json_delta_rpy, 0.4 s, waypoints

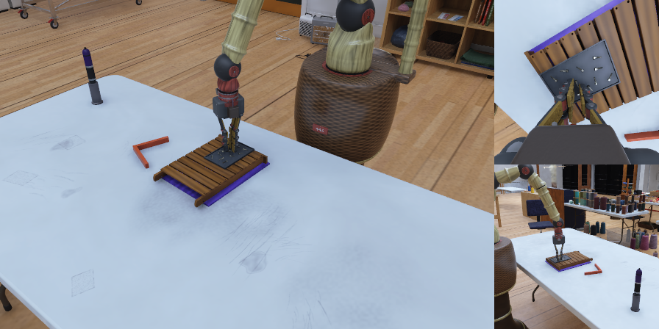R 490 -190 59, 0 0 -100, 87 -49 0, 11. Base. Camera 1427 565 828, -66 -48 -58, -59 81 0

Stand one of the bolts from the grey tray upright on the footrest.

{"arm": {"position": {"x": 0.1, "y": 0.4, "z": -3.4}, "rotation": {"roll": 0.0, "pitch": -0.1, "yaw": 0.0}, "grip": 0.04}, "base": {"forward": 0.0, "left": 0.5, "turn_left": 0.0}}
